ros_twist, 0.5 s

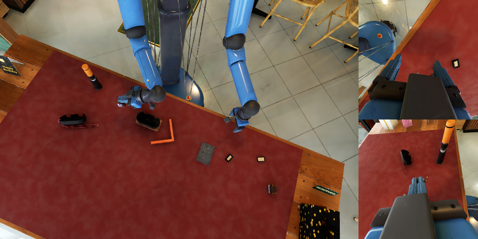R 356 -321 219, -22 -79 -57, -96 26 1, 4. L 512 262 107, 0 -1 -100, 100 1 0, 86. Base. Camera 782 -162 1154, -29 11 -95, 14 99 7

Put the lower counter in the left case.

right_twist: {linear: {x: 0.000, y: 0.000, z: 0.000}, angular: {x: 0.00, y: 0.00, z: 0.00}}
right_gripper: {position: 0.000}
left_twist: {linear: {x: 0.000, y: 0.000, z: 0.000}, angular: {x: 0.00, y: 0.00, z: 0.00}}
left_gripper: {position: 0.086}
cmd_vel: {linear: {x: 0.071, y: 0.165}, angular: {z: 0.000}}
